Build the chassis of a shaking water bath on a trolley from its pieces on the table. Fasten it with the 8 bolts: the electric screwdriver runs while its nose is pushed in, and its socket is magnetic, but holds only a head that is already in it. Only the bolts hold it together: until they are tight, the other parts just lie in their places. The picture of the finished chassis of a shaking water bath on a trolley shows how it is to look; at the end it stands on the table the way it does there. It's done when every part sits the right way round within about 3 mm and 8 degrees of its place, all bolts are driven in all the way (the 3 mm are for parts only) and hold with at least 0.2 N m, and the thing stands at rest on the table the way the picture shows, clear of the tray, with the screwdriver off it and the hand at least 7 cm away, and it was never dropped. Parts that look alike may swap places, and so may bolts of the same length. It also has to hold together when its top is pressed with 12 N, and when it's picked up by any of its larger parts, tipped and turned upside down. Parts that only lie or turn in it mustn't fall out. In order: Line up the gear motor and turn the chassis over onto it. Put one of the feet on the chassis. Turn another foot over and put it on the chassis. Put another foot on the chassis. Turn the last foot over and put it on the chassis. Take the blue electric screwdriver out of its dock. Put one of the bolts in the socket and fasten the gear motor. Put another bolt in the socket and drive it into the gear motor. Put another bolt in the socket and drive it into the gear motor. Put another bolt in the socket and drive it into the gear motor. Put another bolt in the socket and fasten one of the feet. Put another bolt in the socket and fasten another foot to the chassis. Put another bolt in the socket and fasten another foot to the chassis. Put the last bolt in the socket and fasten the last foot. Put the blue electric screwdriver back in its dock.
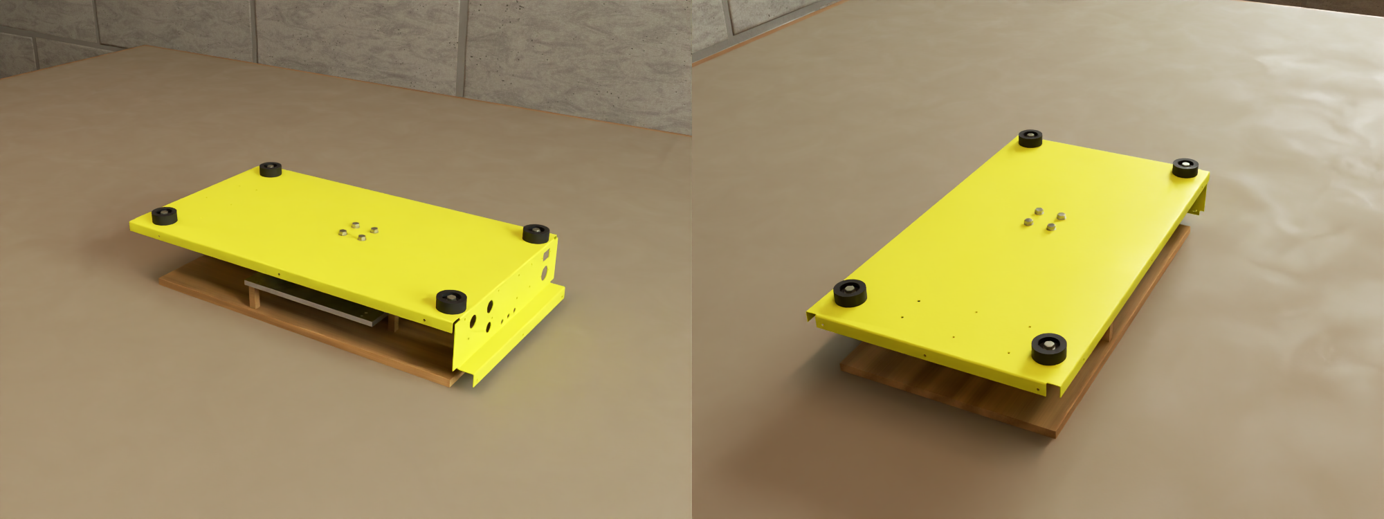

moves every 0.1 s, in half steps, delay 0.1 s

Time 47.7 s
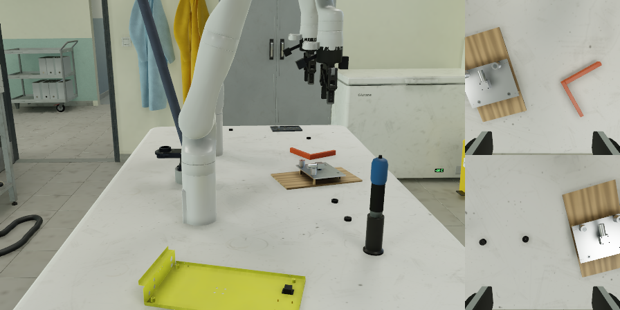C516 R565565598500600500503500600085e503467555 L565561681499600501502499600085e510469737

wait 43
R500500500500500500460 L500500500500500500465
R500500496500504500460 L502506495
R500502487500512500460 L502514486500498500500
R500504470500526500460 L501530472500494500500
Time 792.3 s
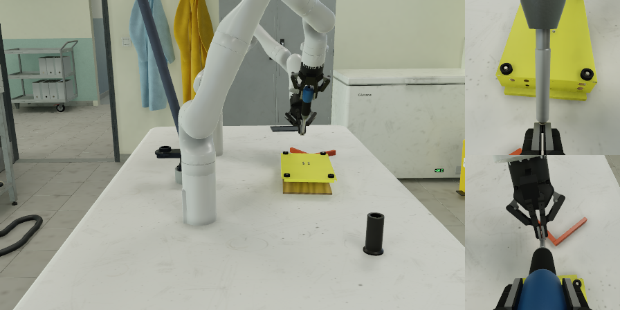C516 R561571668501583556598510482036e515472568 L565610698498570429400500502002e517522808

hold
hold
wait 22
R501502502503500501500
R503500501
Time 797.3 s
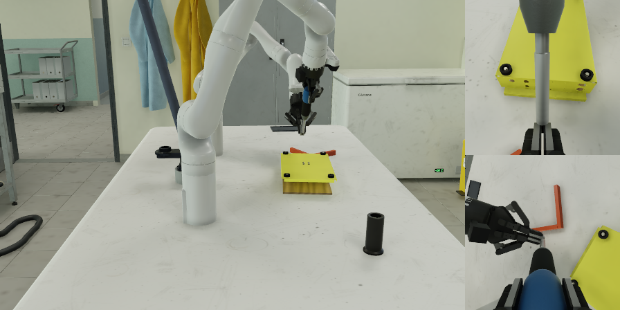C516 R563571668501582557533554423036e510471573 L565610698498570429400500502002e517522808

hold
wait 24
L501500497498500501514
L501500497498500501507
hold
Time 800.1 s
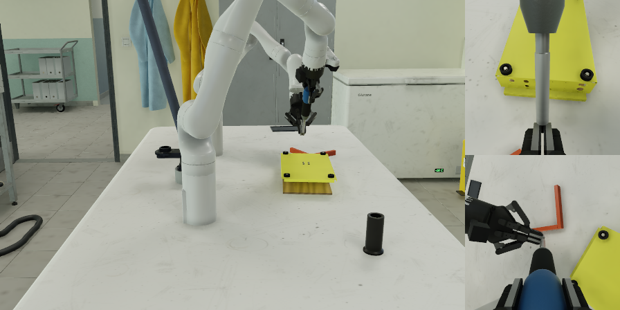C516 R562571668500582557534554423036e511471573 L565610697498570428400499502021e517522809

hold
R500496500 L501498502
R501492497501504502500 L501496506
R503488492500508504500 L501492511
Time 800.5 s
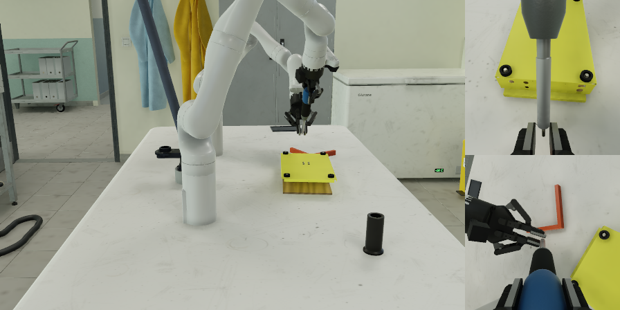C516 R562571668501582557532554422036e510471573 L565609698498569428400499503013e517522809

R502484478497510508500 L501484520
R504482464493510508500 L501478524
R507484444486510507500 L502482521
R513488426480508506500 L502488512
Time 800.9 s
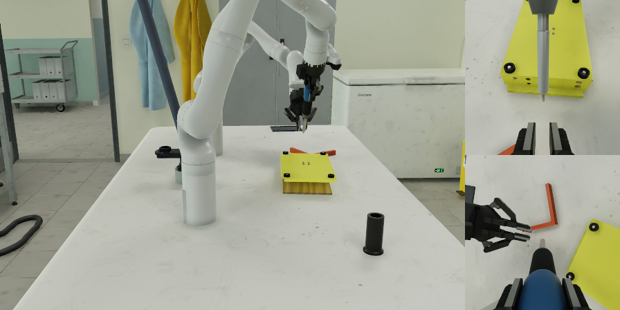C516 R563568660500585552523551417036e507469572 L565605702498570428400499502013e512521810

R516488410476504501500
R518488400473500500500
R517486399473500500500
R519486398470500500500
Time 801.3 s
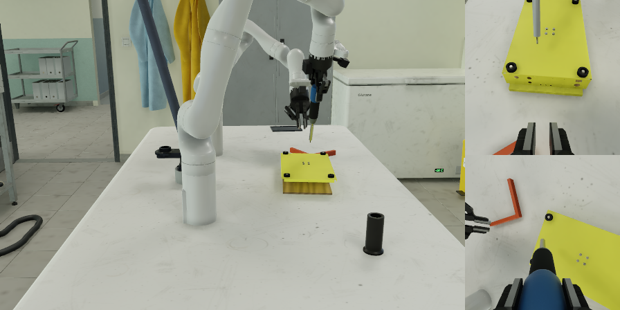C516 R566566640500594535521534408036e503468570 L565605703498570428400499502013e512521810

R519488398470500500500
R519490398470500500500
R517490399471500501500
R515492404473500500500
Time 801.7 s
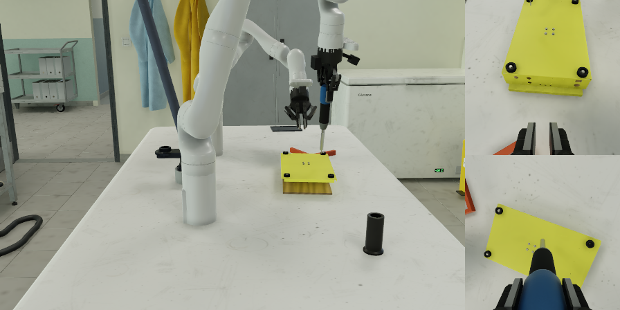C516 R570564618500599514521514403036e502467569 L565605703498570428400499502013e512521810

R512496419478500500500
R510498441482500500500
R506500468488498499500
R502504486
